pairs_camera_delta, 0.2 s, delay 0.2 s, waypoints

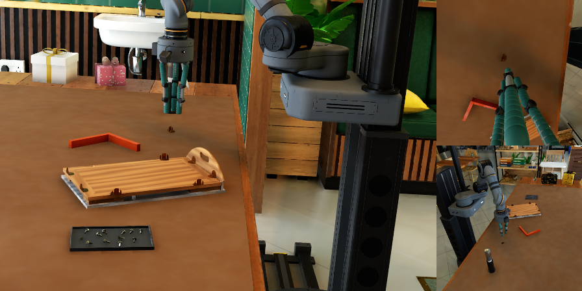R -128 -106 1953, -5 96 28, 88 -8 46, 24. Base. Camera 528, 6 -96 -28

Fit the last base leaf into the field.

position x=-12 y=+7 z=+50 rotation rx=+0.2 ry=+2.1 rz=+1.0 | base forward=+0 left=+0 turn_left=+0.0
